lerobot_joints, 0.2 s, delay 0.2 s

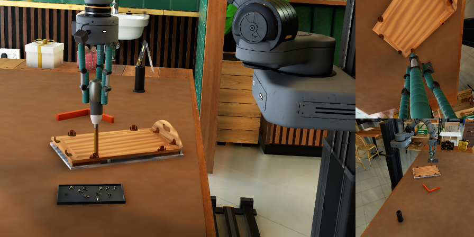R joints -47 80 44 82 -17 63 14, 532 -120 182, 0 1 -100, -90 -44 0, 37. Torso joints 788. Base. Camera 337 1227 528, -1 -96 -28, -100 -1 6
{"j1.pos": -47.1, "j2.pos": 80.0, "j3.pos": 44.2, "j4.pos": 82.0, "j5.pos": -16.8, "j6.pos": 63.1, "j7.pos": 13.6, "grip.pos": 29, "t1.pos": 788.4, "forward.pos": 0.0, "left.pos": 0.0, "turn_left.pos": 0.0}

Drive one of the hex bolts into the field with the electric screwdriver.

{"j1.pos": -47.1, "j2.pos": 79.9, "j3.pos": 43.6, "j4.pos": 82.0, "j5.pos": -17.0, "j6.pos": 63.8, "j7.pos": 13.5, "grip.pos": 15, "t1.pos": 788.7, "forward.pos": 0.0, "left.pos": 0.0, "turn_left.pos": 0.0}
